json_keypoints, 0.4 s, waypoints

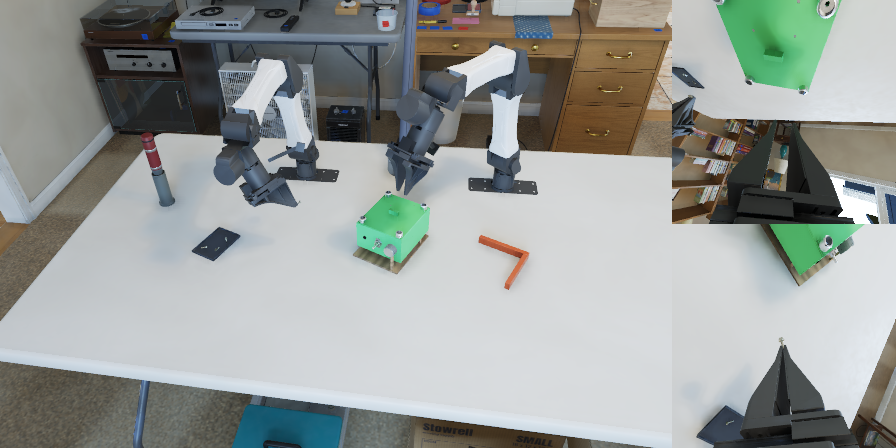R 389 -250 142, 13 46 -88, 71 57 41, 1. L 387 28 206, 48 -39 -79, 54 84 -8, 20. Camera 1448 96 979, -75 -17 -64, -18 98 -5
{"right": {"points": [373.0, -304.8, 247.8, 381.5, -255.8, 138.0, 396.9, -243.6, 146.8]}, "left": {"points": [328.6, 73.8, 300.1, 397.6, 44.3, 204.3, 375.8, 10.7, 207.4]}}

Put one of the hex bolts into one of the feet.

{"right": {"points": [374.2, -242.6, 270.3, 376.5, -173.0, 172.1, 392.3, -164.3, 180.6]}, "left": {"points": [308.6, 103.9, 312.3, 379.1, 42.7, 234.4, 345.8, 20.1, 232.4]}}
